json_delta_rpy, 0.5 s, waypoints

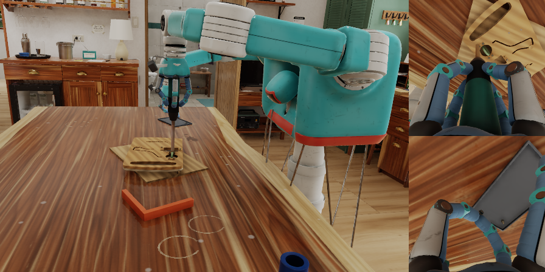R 455 -469 820, 0 0 -100, -92 -40 0, 0, tips 0 -5 111, 90 0 114, 0 6 111, -90 0 114. L 450 38 974, 1 0 -100, 100 4 1, 24, tips 0 19 122, 16 0 123, 0 -19 123, -22 0 123. Base. Camera 477 953 1166, -12 -95 -30, -99 12 5

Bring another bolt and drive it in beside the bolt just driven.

{"right": {"position": {"x": 8.5, "y": 73.0, "z": 11.8}, "rotation": {"roll": 0.0, "pitch": 0.1, "yaw": 0.5}, "thumb": {"thumb_x": 0.0, "thumb_y": 1.2, "thumb_z": -0.9}, "index": {"index_x": -0.1, "index_y": 0.0, "index_z": 0.1}, "middle": {"middle_x": 0.0, "middle_y": -2.8, "middle_z": -2.2}, "ring": {"ring_x": -2.1, "ring_y": 0.0, "ring_z": -1.8}}, "left": {"position": {"x": 32.6, "y": 105.3, "z": 5.6}, "rotation": {"roll": 0.1, "pitch": 0.1, "yaw": 0.0}, "grip": 0.08, "thumb": {"thumb_x": -2.0, "thumb_y": -28.0, "thumb_z": -19.0}, "index": {"index_x": -34.0, "index_y": 1.0, "index_z": -28.0}, "middle": {"middle_x": -8.0, "middle_y": 37.0, "middle_z": -28.0}, "ring": {"ring_x": 40.0, "ring_y": 1.0, "ring_z": -30.0}}, "base": {"forward": 0.1, "left": 0.0, "turn_left": 0.0}}
